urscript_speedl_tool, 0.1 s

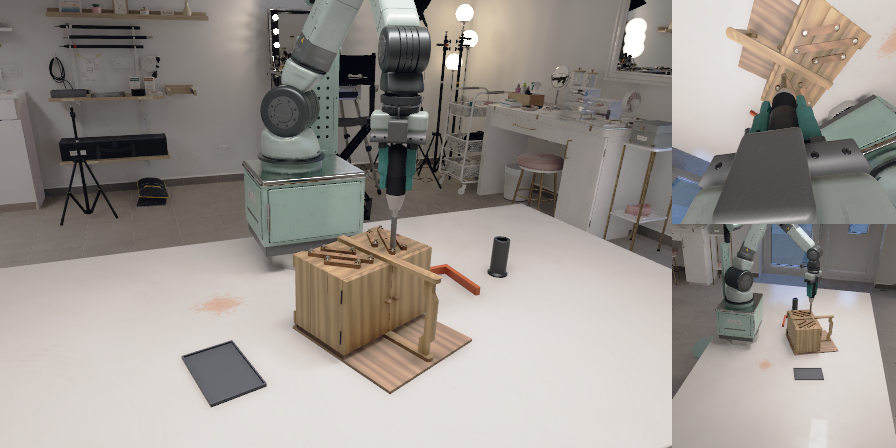R 112 247 875, 1 100 -1, -98 1 19, 35. Camera 549, 1 35 94, 100 -2 0

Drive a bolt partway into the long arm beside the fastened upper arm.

speedl(in_tool([0.025, -0.010, -0.059, 0.00, 0.00, 0.00]), a=5)
rq_move(255)
